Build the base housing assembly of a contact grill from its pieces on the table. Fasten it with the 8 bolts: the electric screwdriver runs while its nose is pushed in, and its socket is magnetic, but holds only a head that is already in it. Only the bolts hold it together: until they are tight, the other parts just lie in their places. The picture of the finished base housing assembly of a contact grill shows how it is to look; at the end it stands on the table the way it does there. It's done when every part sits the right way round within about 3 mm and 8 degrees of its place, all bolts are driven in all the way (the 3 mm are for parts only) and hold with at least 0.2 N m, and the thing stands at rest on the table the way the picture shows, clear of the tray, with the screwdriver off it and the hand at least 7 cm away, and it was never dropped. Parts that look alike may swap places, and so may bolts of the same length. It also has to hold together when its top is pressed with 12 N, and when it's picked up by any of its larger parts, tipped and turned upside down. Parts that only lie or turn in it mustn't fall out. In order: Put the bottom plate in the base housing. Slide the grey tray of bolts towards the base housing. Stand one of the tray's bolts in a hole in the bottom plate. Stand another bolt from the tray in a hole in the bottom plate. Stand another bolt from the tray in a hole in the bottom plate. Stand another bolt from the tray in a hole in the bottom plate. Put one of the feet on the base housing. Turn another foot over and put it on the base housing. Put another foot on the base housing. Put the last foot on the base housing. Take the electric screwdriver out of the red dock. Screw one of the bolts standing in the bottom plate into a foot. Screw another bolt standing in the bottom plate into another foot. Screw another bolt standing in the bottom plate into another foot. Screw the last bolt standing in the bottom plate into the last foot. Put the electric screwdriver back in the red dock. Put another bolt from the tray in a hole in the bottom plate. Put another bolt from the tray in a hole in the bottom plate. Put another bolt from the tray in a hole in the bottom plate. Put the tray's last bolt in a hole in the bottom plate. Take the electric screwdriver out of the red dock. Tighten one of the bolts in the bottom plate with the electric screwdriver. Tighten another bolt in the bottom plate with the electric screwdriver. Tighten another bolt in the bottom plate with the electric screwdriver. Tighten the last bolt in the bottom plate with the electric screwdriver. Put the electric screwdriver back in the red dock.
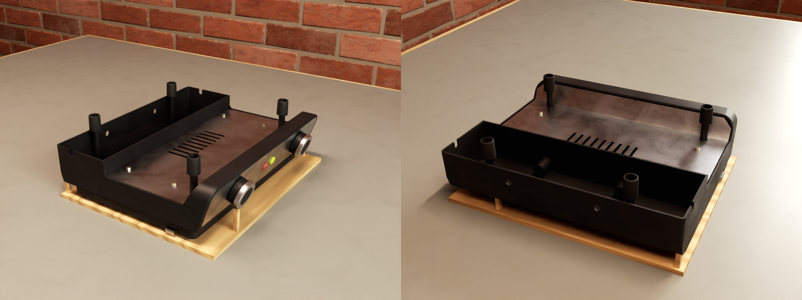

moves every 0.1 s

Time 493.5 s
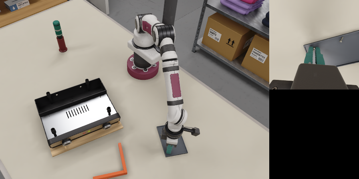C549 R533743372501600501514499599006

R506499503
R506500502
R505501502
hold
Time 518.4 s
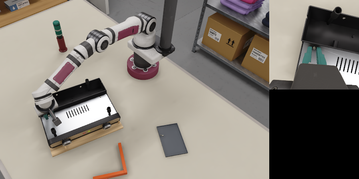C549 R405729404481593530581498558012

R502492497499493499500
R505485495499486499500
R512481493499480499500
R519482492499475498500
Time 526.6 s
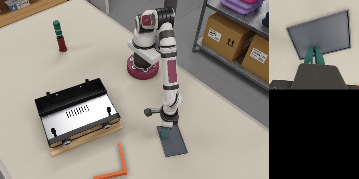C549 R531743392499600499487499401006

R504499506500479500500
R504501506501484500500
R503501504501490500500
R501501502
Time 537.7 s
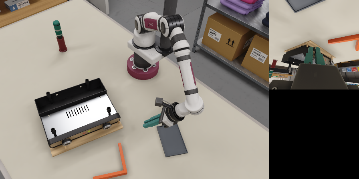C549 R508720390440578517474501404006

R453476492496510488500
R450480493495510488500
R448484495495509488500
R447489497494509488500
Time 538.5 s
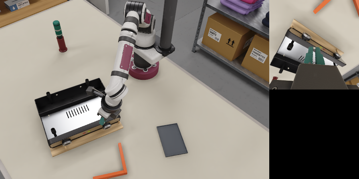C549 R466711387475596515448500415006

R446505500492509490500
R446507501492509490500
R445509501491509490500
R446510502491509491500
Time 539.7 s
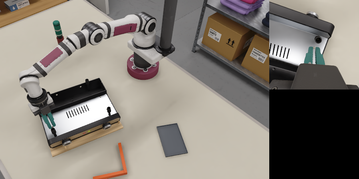C549 R415724390508599488424499435006

hold
hold
hold
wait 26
R500501500
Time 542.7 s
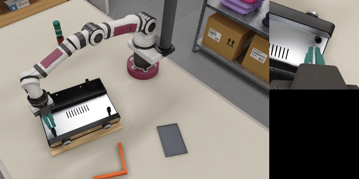C549 R415724389508599488424498435006

R499503501500500501500
R499505502500500502500
R499506502500499502500
R500506502500499502500
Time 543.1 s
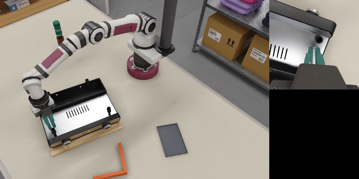C549 R414727390506599488425497434006

R500505502
R500503501
R499502500
R499502499
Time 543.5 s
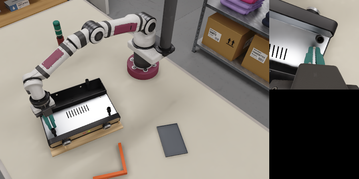C549 R414727390505599488425496434006

R500502500
R501502500
hold
R501502499501500500500
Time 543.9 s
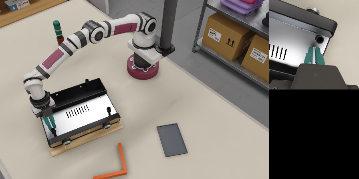C549 R414727390505599488425496434006

hold
R502501500500500500500
R501501500498500499500
R500501500497500497500
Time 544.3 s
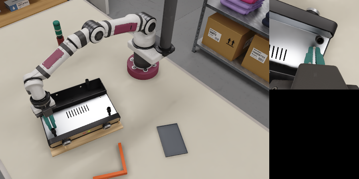C549 R415728390506599487425496434006

R499501501495500495500
R500501502492500493500
R499502502490500492500
R499502502490500492500
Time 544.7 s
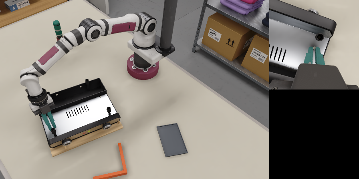C549 R414728391515596475424495435006

R499502501493500494500
hold
hold
hold
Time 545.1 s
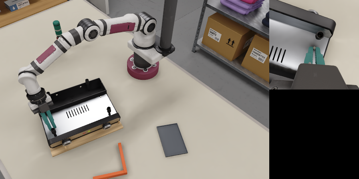C549 R414729391519594471424495435006

hold
hold
hold
hold
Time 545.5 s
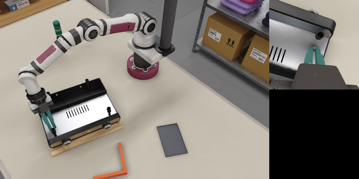C549 R414729391519594471424495435006

hold
hold
hold
hold
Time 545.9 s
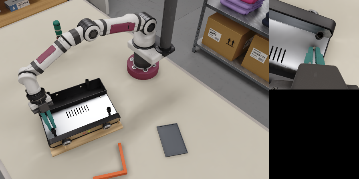C549 R414729391519594471424495435006

hold
hold
hold
R499499501501500500514
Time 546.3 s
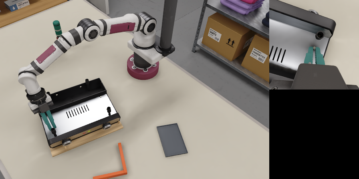C549 R414729391519594471424495435006

R499499501501500500506
hold
R500500500500500501500
hold
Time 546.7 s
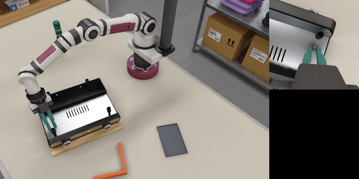C549 R414729391519594472424495435012

hold
R500499500
R499493503500501500500
R498485507
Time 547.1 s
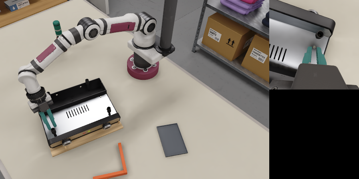C549 R414728391518594471424495435012

R496479518501503500500
R495477532501504500500
R495479544501505499500
R495483550501505499540
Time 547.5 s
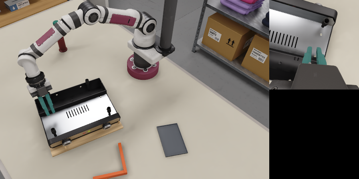C549 R412718405517594471420495440012

R494486553501505500540
R494487555501505500540
R494488554502505499528
R494488554502505499500
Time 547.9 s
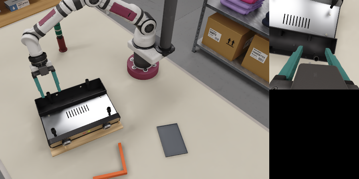C549 R409713427514594470416495446060

R494488554502505499500
R494487556502505499500
R493486556502505499500
R494485556501504500500
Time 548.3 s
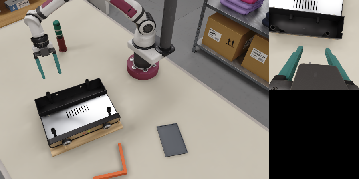C549 R406707449512594469412496453060

R494485557501504500500
R495485557502505499500
R494486556502505499500
R493486555502505499500
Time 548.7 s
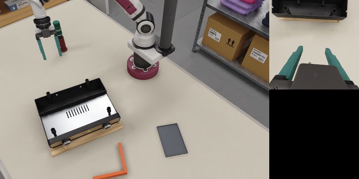C549 R404701472510595469409496459060

R492487555501505500500
R492488556501505500500
R493489555501505500500
R494488556502505499500
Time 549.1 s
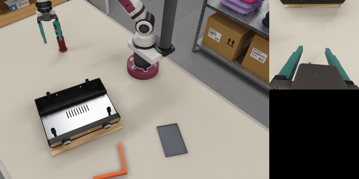C549 R401696494508595469406496466060

R494488556502505499500
R494487556502505500500
R493488555501505500500
R493489554501505500500
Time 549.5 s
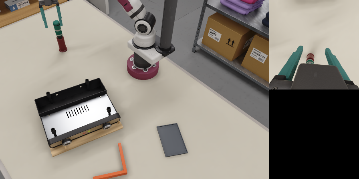C549 R398690517506595469404497473060

R494494547501505500500
R495500537501504500500
R497507524
R498513512501501500500
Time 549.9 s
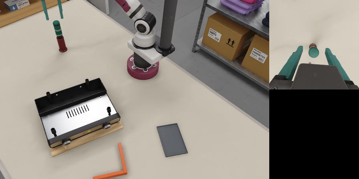C549 R397690529505595469403498477060

R499511505
hold
R500501500
hold
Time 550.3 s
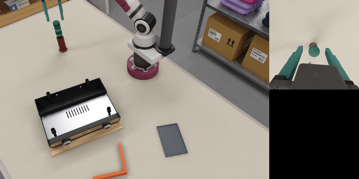C549 R397693530505595470403498477060

hold
hold
hold
hold
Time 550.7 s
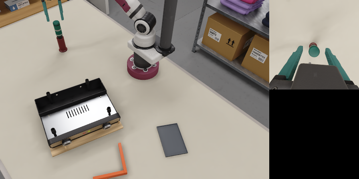C549 R397693530505595470403498477060

hold
R500502500
R499511499
R499521499
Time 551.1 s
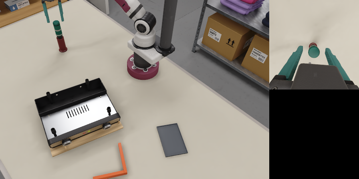C549 R397696530505595470403498477060

R500531499
R501536499500500500486
R500536499
R499532500
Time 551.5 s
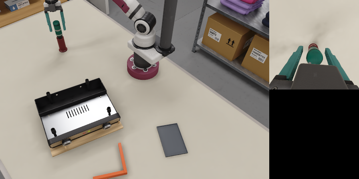C549 R397710530505595470403498477052

R499526500
R500518500
R500510500
hold
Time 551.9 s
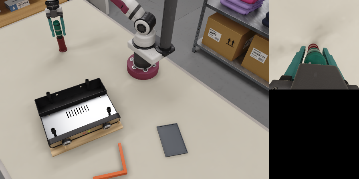C549 R396717530505595470403498477046

hold
hold
R500499500500500500460
R500499500500500500460
R500500500500500500460
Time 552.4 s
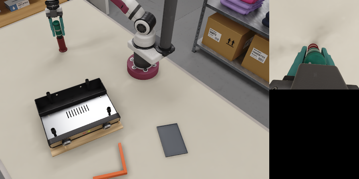C549 R396717530505595470403498477039

R500500500500500500461
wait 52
R499497500
R499488500
R500477500
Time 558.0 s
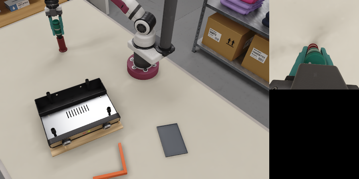C549 R396714530505595470403498477034

R500467500
R500462500
R500461500
R499461499
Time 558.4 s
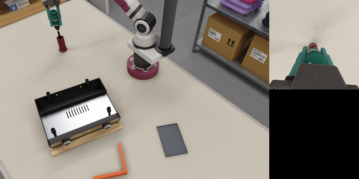C549 R396699530505595470403498477034

R497463495
R494467487501500499500
R489480471502500499500
R484492456502500499500
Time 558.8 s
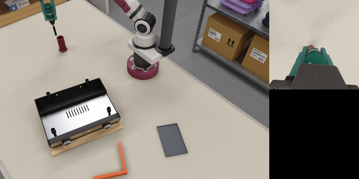C549 R393688521506596472403499477034

R482499449502500499500
R483501446502500500500
R487502444502500500500
R492501442502500499500
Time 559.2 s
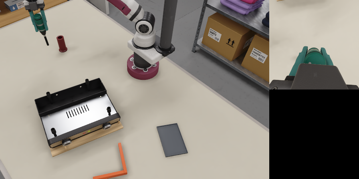C549 R387688499507597476403501477034

R499501442502500499500
R504502443503500500500
R511500445502500500500
R516499447502500499500
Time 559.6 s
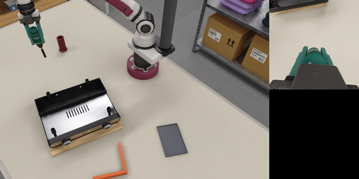C549 R390689476508598480403503477034

R521500448502500498500
R523501449502500498500
R526502450502500499500
R528502450502500499500
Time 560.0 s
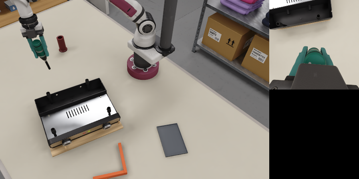C549 R399690455509598484403505477034

R531502451502500499500
R534501454502500498500
R538501458503500498500
R542501461
